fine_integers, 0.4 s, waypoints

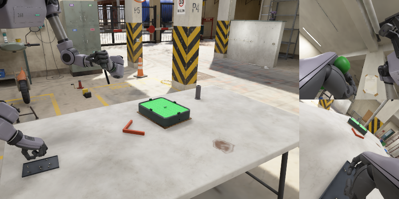R 210 -305 35, 1 0 -100, 74 67 1, 1, tips 15 35 108, 22 58 110, 5 44 74, -11 40 66, -27 38 59. L 363 15 448, -72 -67 17, -54 40 -74, 0, tips 15 -23 124, 19 -29 115, 5 -43 77, -11 -39 75, -27 -36 73. Base. Camera 857 -1027 641, -16 92 -37, 99 17 -1
21028,-30486,3459,12672,28695,100,95,1542,3495,10818,2185,5795,10981,500,4385,7434,-1128,3983,6605,-2715,3809,5918,36254,1478,44791,-836,-15284,13075,0,1472,-2258,12360,1897,-2917,11521,500,-4339,7663,-1104,-3925,7494,-2653,-3639,7272,0,0,0

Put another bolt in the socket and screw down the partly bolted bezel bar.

21172,-30350,3525,12664,28695,114,22,1543,3494,10898,2222,5804,10990,500,4386,7444,-1146,3975,6659,-2722,3807,5926,36330,1588,44790,-846,-15367,13056,0,1788,-3932,12040,1800,-1354,10140,500,-4412,7354,-1110,-4034,6522,-2672,-3735,5889,-2166,-3623,-73
